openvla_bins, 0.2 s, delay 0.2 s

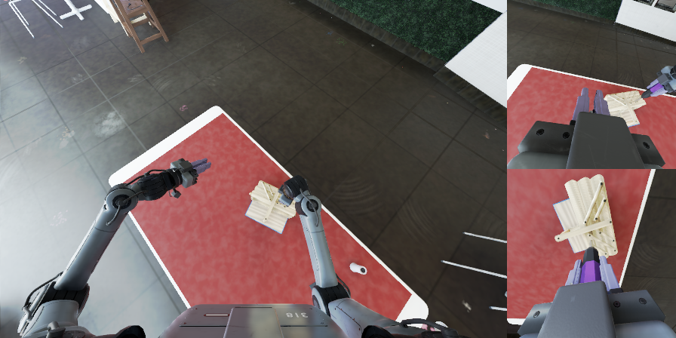R 151 140 805, -1 36 93, 55 -78 31, 31. L -190 -21 674, 60 -37 71, 71 66 -25, 13. Base. Head 0 69. Camera 1125, 0 -36 -93

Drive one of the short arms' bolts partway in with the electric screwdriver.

134 130 124 128 141 164 58 128 128 128 128 128 128 36 128 128 128 128 128
